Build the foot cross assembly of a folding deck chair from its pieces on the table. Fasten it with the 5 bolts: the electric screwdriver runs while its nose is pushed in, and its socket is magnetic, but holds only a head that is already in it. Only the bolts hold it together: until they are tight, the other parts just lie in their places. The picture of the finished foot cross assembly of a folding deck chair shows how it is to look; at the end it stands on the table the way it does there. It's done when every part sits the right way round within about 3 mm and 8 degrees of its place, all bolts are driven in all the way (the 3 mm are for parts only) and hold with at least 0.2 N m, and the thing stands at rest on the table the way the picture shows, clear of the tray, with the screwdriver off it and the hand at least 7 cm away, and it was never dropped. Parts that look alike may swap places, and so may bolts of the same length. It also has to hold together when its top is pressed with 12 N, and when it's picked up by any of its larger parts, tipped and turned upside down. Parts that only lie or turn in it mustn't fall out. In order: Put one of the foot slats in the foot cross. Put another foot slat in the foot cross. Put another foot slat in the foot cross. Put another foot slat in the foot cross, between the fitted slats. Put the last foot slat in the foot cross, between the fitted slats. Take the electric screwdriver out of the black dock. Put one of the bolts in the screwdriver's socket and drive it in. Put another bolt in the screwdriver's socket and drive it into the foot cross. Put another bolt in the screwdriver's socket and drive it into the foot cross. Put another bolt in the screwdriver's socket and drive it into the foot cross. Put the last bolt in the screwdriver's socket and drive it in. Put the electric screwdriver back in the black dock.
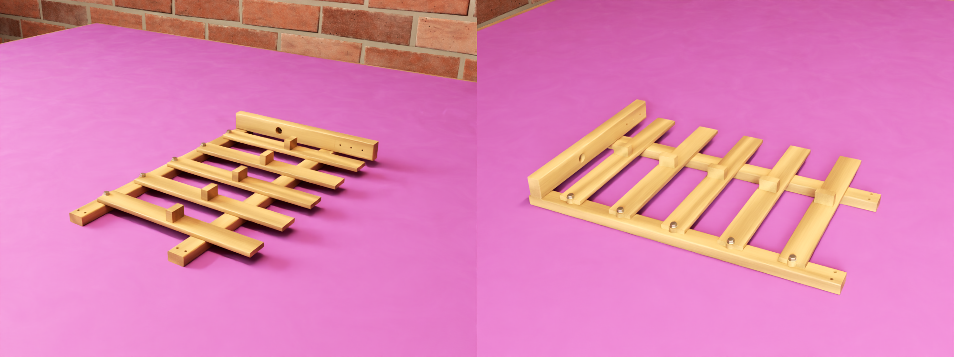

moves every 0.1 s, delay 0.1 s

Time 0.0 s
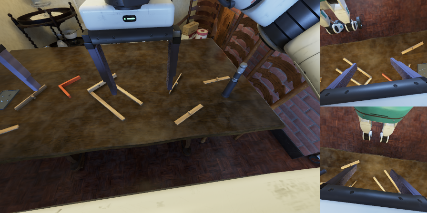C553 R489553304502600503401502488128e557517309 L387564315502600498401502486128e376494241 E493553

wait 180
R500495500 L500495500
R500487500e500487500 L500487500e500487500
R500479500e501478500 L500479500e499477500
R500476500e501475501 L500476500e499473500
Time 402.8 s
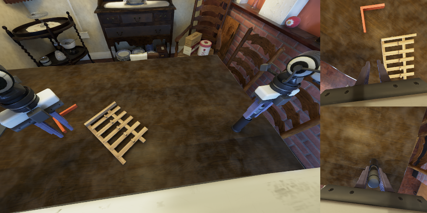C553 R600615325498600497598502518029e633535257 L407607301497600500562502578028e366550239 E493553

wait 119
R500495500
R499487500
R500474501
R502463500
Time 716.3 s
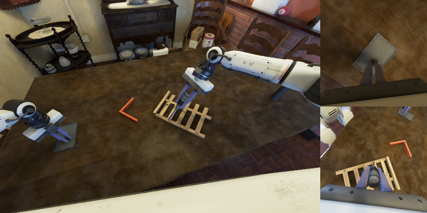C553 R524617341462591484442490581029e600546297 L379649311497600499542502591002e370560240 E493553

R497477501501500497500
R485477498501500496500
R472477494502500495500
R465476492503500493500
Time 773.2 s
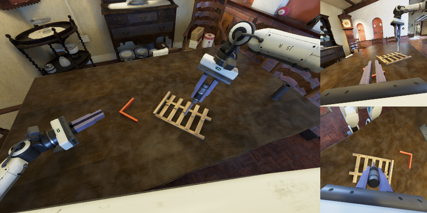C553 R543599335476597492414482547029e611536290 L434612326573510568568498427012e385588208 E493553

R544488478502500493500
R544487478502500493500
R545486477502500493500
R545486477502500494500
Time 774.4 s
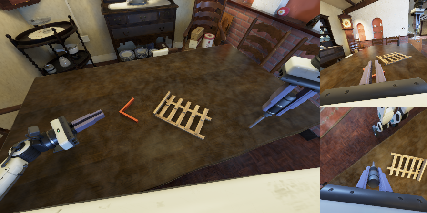C553 R596583307503600501412502547029e635532247 L434611326573510568569498427012e385588208 E493553

hold
R500499500
hold
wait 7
R500497500 L499498499 B500500502
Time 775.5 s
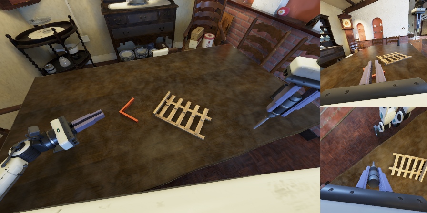C553 R598582306504600501412503547029e636532245 L434611326573510568569498427012e385588208 E493553

R498497502500499500500 L497498498500499500500 B499500507
R495498505500498500500 L494499496500498500500 B498500515
R491499508500497500500 L490500494501498500500 B497500523
R489499510500497500500 L488501493500497500500 B497500530
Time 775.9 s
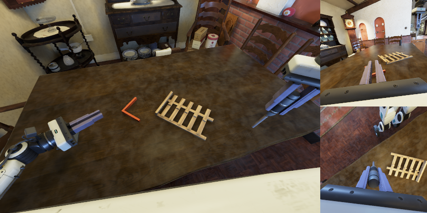C553 R597582307503600501411503545029e635532245 L432611324571510569570498429012e385587207 E493553

R489499510500497500500 L488500493500497500500 B496500536
R490499509500497500500 L489500492500497500500 B495500543
R490499509501497500500 L489500492500497500500 B494500549
R490499509501497500500 L489500492500497500500 B493499555
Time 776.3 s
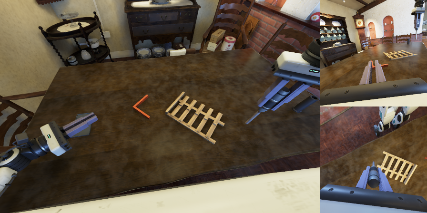C553 R592582312503600501409503540029e634531251 L427611321568510573573498432012e385586204 E493553

R490499508 L490500493500497500500 B493499560
R491500507500498500500 L491500494 B492500565
R491500507500497500500e496496510 L491500494501498499500 B492500569
R491499506 L492500494501498499500 B491499573
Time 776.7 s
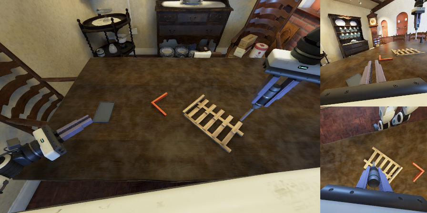C553 R588582315503600501407503537029e633531255 L422611318565510575576498435012e385584200 E493553

R493498505501498500500 L494499495500498500500 B491499576
R495499504 L495500496 B491499578
R495499503 L495500496500499500500 B491499580
R496499502500499500500 L496501497 B491500581
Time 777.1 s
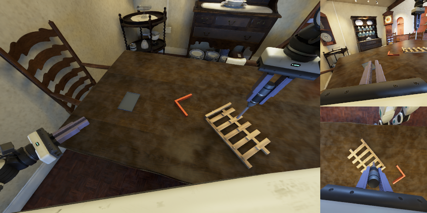C553 R585582318503600502406502535029e632530258 L419611316563510577577498437012e385584198 E493553

R497499501 L498500498500499500500 B490500581
R498499501 B490499581
B490499580
R502500500 L502500501 B491499578
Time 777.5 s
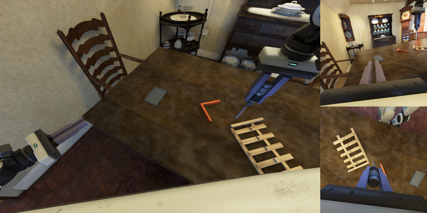C553 R584582318503600501406503534029e632530260 L418611315562510578578498438012e385583196 E493553

R503499499 L502500502 B491499576
R503499497500501500500 L503500502501501500500 B492500573
R504499496 L504499503 B492500569
R505499496501501500500 L505500504500501499500 B492499565
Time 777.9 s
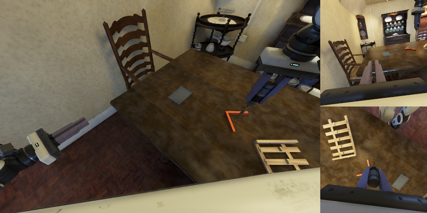C553 R585582318503600501406503534029e632530259 L419611316563510577578499437012e386584196 E493553

R507499495500502500500 L507500504499502500500 B493499560
R508499494500502500500 L508500505500502500500 B494500555
R508500494500502500500 L507500507500502500500 B494500549
R508500493500503500500 L508500506500503500500 B495500543
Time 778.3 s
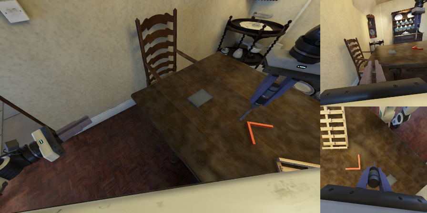C553 R588582315503600501407503537029e633530257 L422611318565510575576498435012e385585198 E493553

R509499492500503500500 L510499506500503500500 B496500537
R510499491500503500500 L511500508500503500500 B496500530
R511499491500503500500 L511501508500503500500 B497500522
R512499490500503500500 L512500507500503500500 B498500515
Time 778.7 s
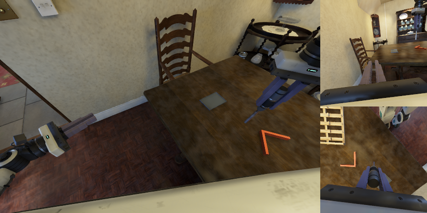C553 R592582311504600501409503541029e634531253 L427611321568509572573498431012e385586201 E493553

R511500490500503500500 L513500508500503500500 B499500508
R510500490500503500500 L511500508500503500500 B497500505
R506499494 L507500504 B490500510
R499499500500499500500 L498500498500499500500 B478499521
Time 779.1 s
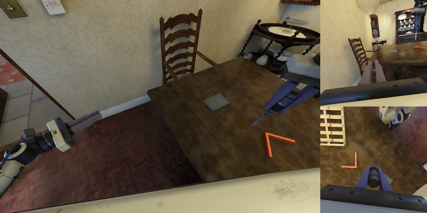C553 R597582307503600501411503545029e635531247 L432611325572509569569498428012e385587206 E493553

R490498507500497500500 L489499492500497500500 B466499532
R485498511500496500500 L484499488500496500500 B456499542
R484499512500496500500 L483499488500496500500 B449498550
R485499511501496500500 L484499489500496500500 B443497555
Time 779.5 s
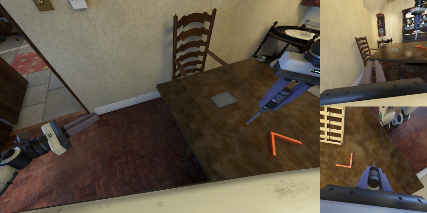C553 R592582311503600501409503541029e635531252 L427611321568510572573498431012e385586207 E493553

R489499508501497500500 L488499491501497500500 B439496559
R492499506 L492499493501498500500 B436496561
R494499504500499500500 L495500496500498500500 B437496561
L497500499 B440497559
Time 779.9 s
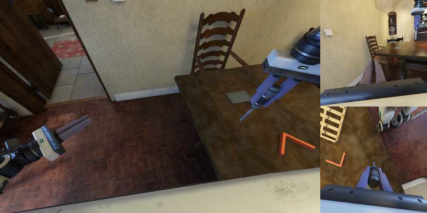C553 R588582315503600501407503538029e633531259 L422611318565510575576498435012e385585203 E493553

R501500500 L501500502 B445497555
R505500497501501500500 L506500504500502500500 B451498548
R510500494501502500500 L511500507500503500500 B459498540
R513499492500503501500 L513500509500503500500 B469499530
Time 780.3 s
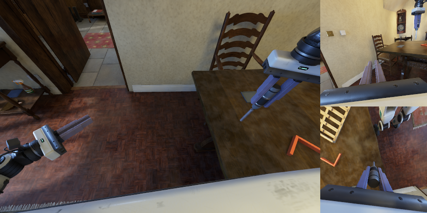C552 R589582314504600502408503538029e633531259 L423611319566510574575498434012e385585201 E493553

R515500490499504501500 L515501511500504500500 B480500520
R515500488499504500500 L516501512500504500500 B491500509
R515500487499504499500 L517501512500504500500
R513500489499504500500 L515500510499504500500
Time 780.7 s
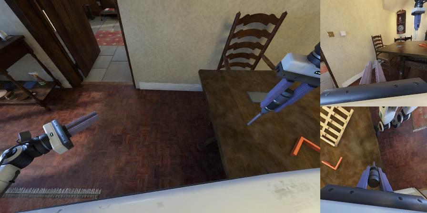C552 R595581309503600501410502543029e635531250 L430611324570509571571499430012e385587203 E493553

R508500492 L509500506
R503499496500501500500 L503500502500501500500
R501501498 L501503500
hold
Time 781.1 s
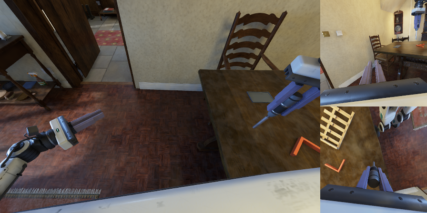C553 R598582306503600501411502546029e636532245 L434611326573510568569498427012e385588208 E493553

hold
hold
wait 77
B500500499
R502497498 L502498501 B499500494
